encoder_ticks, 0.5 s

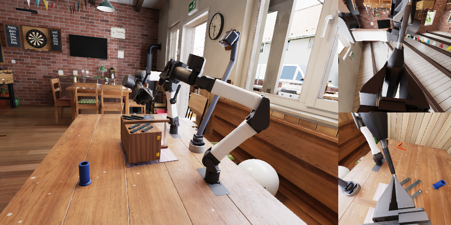R joints 28 11 77 70 28 100, 303 19 327, -25 86 -44, 90 38 22, 1. L joints 36 -38 112 3 58 -8, 256 51 440, 35 -92 18, 89 39 25, 34. Camera 474 923 483, -28 -93 -24, -96 27 7
2361,2172,2927,2848,2368,3185,1,2458,1621,3326,2086,2702,1952,34

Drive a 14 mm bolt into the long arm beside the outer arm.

2361,2172,2927,2848,2375,3185,1,2458,1619,3325,2089,2703,1946,23
